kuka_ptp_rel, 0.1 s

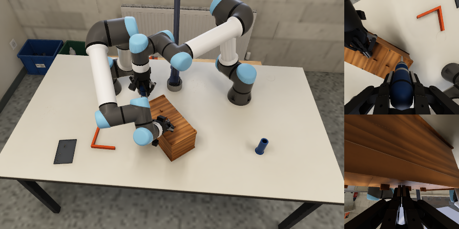R joints 20 28 84 68 59 27, 433 -11 171, -74 28 -62, -35 -94 -1, 2. L joints 50 16 78 94 91 27, 354 -128 309, 2 0 -100, -38 -93 0, 34. Camera 1195 72 1197, -62 -5 -78, -8 100 0

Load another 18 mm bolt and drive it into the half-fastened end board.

R: GRIP(0.0)
L: PTP_REL {A1 -0.02, A2 -0.11, A3 -0.82, A4 -0.93, A5 0.00, A6 -0.02}
L: GRIP(24.0)
